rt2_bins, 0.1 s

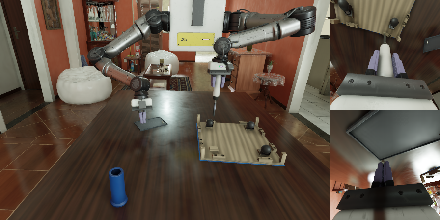R 434 -273 46, 40 8 -91, -20 98 0, 2. L 375 77 213, 3 -1 -100, 0 -100 1, 30. Base. Camera 1295 -159 466, -92 -1 -39, -1 100 1

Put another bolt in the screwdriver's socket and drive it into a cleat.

0 128 128 128 128 128 128 255 128 128 128 128 128 128 252 128 128 128
